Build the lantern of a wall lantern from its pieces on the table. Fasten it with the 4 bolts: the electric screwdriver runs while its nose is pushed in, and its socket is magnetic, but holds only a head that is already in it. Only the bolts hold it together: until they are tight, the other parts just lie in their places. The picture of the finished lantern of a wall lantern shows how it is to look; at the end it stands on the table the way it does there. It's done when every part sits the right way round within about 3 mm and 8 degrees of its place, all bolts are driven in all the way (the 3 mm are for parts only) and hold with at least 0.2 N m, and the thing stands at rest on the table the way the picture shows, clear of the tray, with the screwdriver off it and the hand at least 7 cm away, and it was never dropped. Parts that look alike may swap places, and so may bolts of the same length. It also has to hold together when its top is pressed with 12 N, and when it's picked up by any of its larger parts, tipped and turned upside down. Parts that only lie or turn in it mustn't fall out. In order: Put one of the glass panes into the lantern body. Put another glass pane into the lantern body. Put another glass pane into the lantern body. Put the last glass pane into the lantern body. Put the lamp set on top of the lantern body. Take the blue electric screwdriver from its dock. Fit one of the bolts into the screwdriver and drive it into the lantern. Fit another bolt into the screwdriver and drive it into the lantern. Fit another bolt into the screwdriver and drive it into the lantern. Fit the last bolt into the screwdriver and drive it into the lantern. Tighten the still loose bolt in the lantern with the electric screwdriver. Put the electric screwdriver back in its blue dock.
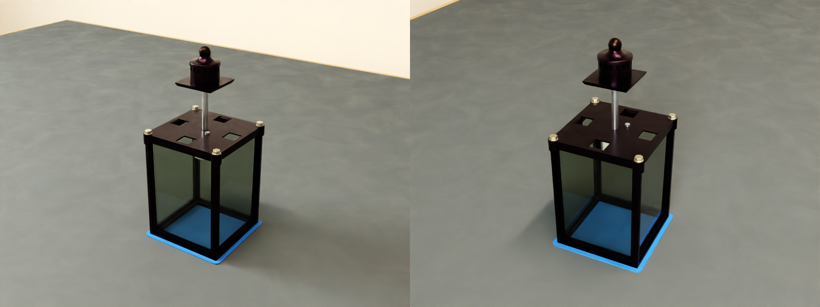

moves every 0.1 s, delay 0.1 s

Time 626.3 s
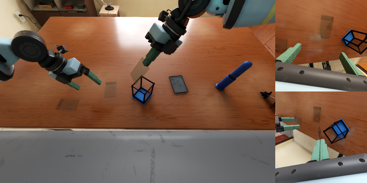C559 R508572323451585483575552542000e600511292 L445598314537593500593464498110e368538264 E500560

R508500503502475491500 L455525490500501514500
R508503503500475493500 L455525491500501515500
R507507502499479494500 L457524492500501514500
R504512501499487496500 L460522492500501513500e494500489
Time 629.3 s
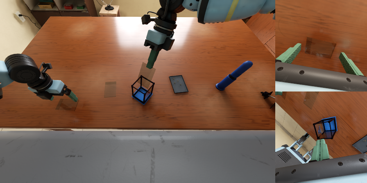C559 R512579324475591467554541573000e587514298 L411616306500600500600500495110e362539252 E500560

R496528494
R495532493
R495533493
R495531493
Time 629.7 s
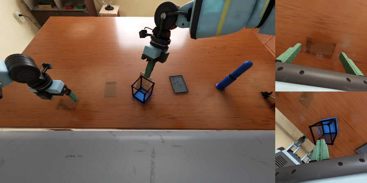C559 R510591321475591467554541573000e586519299 L411616306500600500600500495110e362539252 E500560

R497524495
R498516497
R499508499
R500503500
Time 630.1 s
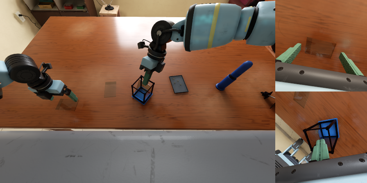C559 R508601319475591467554541573000e585525301 L411616306500600500600500495110e362539252 E500560

hold
hold
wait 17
R499502499
R499503499
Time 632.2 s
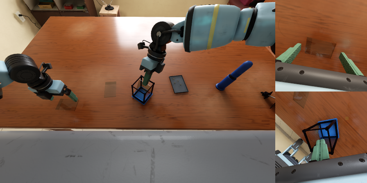C559 R509601320475591467554541573000e585525301 L411616306500600500600500495110e362539252 E500560

R499502499
R499501499
R499502499
hold
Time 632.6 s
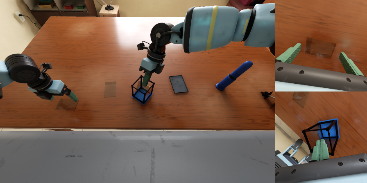C559 R508602319475591467554541573000e585525301 L411616306500600500600500495110e362539252 E500560

R500502500
R499502500
R499502500
hold
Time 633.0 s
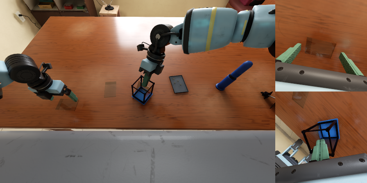C559 R508603319475591467554541573000e584526301 L411616306500600500600500495110e362539252 E500560

R500501500
R500502499
R500502499
R500502499
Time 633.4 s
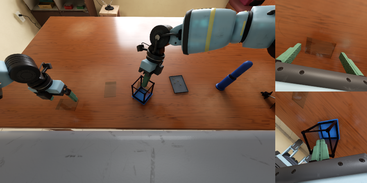C559 R508603319475591467554541573000e584526301 L411616306500600500600500495110e362539252 E500560

hold
R500500500
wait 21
R499499499
R498498498500500500514
R496496495499500501510
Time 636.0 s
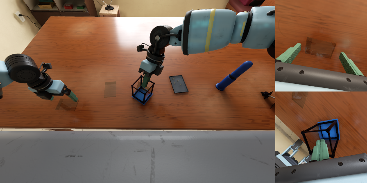C559 R508603319475591467554541573000e584526301 L411616306500600500600500495110e362539252 E500560

R495495493498500502512
R495495492497500502500
R494495492497500502507
R493495492497500502500
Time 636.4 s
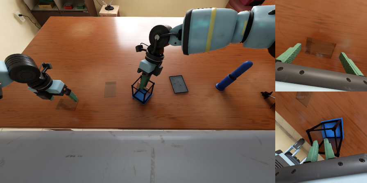C559 R506601316473590465553544572018e585526301 L411616307500600500600500495110e362539252 E500560

R494495492497500502500
R494496492497500503500
R495498494497500502500
R496499495
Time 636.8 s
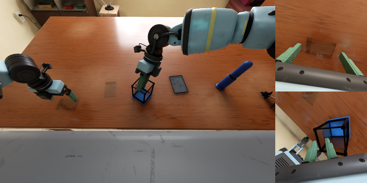C559 R503599313470587461552549570024e585527301 L411616306500600500600500495110e362539252 E500560

R496499496
R497500496
R499500497
R500500498
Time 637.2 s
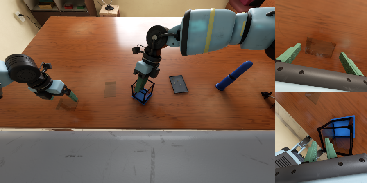C559 R501599311470587460551550570024e584527301 L411616306500600500600500495110e362539252 E500560

R500500499
hold
hold
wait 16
R500500500500500501491
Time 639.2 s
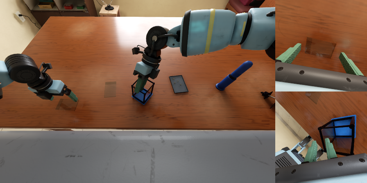C559 R501599310470587460552550569024e584527301 L411616306500600500600500495110e362539252 E500560

hold
hold
hold
hold
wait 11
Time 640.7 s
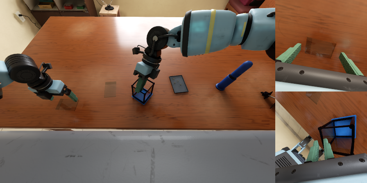C559 R501599310469586460551551569015e585527301 L411616306500600500600500495110e362539252 E500560

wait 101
R500499500
R501493502 L500504501
R503485503 L500510503
R508475503501500499500 L500515503
R515469501503500497500 L500517503500501500500
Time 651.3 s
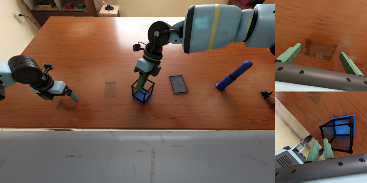C559 R502596311469586460551550570015e585526301 L411618307500600500600500495110e362540252 E500560

R529472499506500495500 L500515502
R542479495508500494500e531471482 L499511501
R550484494509500493500 L500507501
R551486493510500492500 L501505500
